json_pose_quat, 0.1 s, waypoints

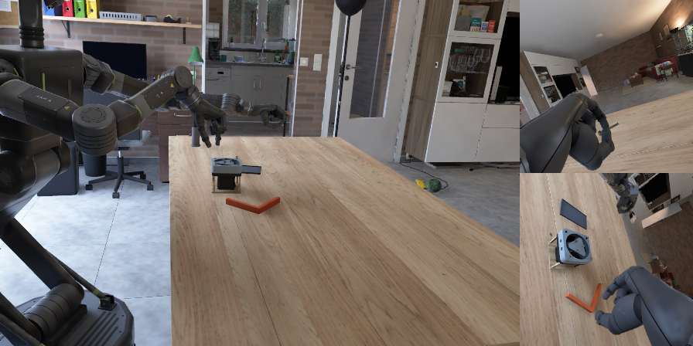R 537 94 215, 28 -15 -95, 48 88 0, 11, tips 15 29 125, 15 66 125, 6 43 74, -10 40 66, -22 39 60. L 698 513 198, 66 5 -75, -63 -50 -59, 0, tips 18 -40 106, 19 -54 107, 6 -45 63, -10 -43 56, -22 -42 51. Base. Camera 894 -1147 536, -15 94 -31, 98 18 5
{"right": {"position": [0.537, 0.094, 0.215], "rotation": [0.155, 0.244, 0.957, -0.041], "gripper": 0.011, "thumb": [0.015, 0.029, 0.125], "index": [0.015, 0.066, 0.125], "middle": [0.006, 0.043, 0.074], "ring": [-0.010, 0.040, 0.066], "little": [-0.022, 0.039, 0.060]}, "left": {"position": [0.698, 0.513, 0.198], "rotation": [0.194, -0.816, 0.458, -0.294], "gripper": 0.000, "thumb": [0.018, -0.040, 0.106], "index": [0.019, -0.054, 0.107], "middle": [0.006, -0.045, 0.063], "ring": [-0.010, -0.043, 0.056], "little": [-0.022, -0.042, 0.051]}, "base": [0.000, 0.000, 0.000]}

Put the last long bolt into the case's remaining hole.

{"right": {"position": [0.538, 0.094, 0.215], "rotation": [0.155, 0.242, 0.957, -0.041], "middle": [0.006, 0.043, 0.075], "little": [-0.021, 0.039, 0.059]}, "left": {"position": [0.697, 0.488, 0.222], "rotation": [0.264, -0.723, 0.566, -0.296], "thumb": [0.018, -0.045, 0.103], "index": [0.020, -0.050, 0.106], "ring": [-0.010, -0.043, 0.057], "little": [-0.021, -0.042, 0.051]}}
